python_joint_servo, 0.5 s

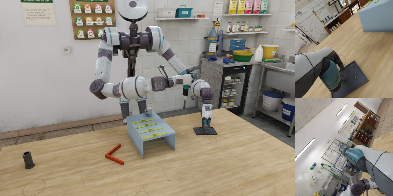R joints 65 20 -53 88 123 -37 23, 676 215 421, -54 84 3, 84 54 1, 0, tips 86 116 98, 32 52 87, 7 52 86. L joints 35 37 -21 91 44 -60 -4, 728 308 34, 0 -2 -100, -93 36 -1, 0, tips 24 -45 133, 27 -71 135, 8 -54 92. Torso joints 530. Base. Camera 1755 -470 752, -88 30 -37, 33 94 -1
right.servo_j([1.130, 0.347, -0.929, 1.535, 2.145, -0.653, 0.398])
right.gripper.move(0.000)
right.move_thumb(0.086, 0.116, 0.098)
right.move_index(0.032, 0.052, 0.087)
right.move_middle(0.007, 0.052, 0.086)
left.servo_j([0.612, 0.639, -0.371, 1.595, 0.761, -1.050, -0.063])
left.gripper.move(0.000)
left.move_thumb(0.024, -0.045, 0.133)
left.move_index(0.027, -0.071, 0.135)
left.move_middle(0.008, -0.054, 0.092)
torso.move(0.530)
base.move(0.000, 0.000, 0.000)

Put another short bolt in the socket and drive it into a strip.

right.servo_j([1.136, 0.350, -0.934, 1.538, 2.139, -0.651, 0.403])
right.move_thumb(0.083, 0.118, 0.098)
right.move_index(0.032, 0.054, 0.080)
right.move_middle(0.007, 0.054, 0.079)
left.servo_j([0.509, 0.513, -0.261, 1.672, 0.275, -1.138, 0.471])
left.move_index(0.027, -0.072, 0.135)
left.move_middle(0.009, -0.054, 0.092)
